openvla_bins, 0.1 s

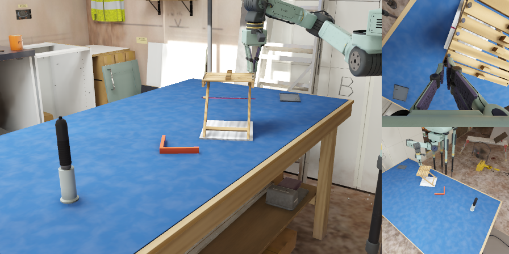R 241 -232 1643, 0 94 34, -98 7 -20, 5. Base. Camera 529, -1 -95 -32

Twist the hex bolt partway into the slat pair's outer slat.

129 128 128 129 160 139 0 128 128 128
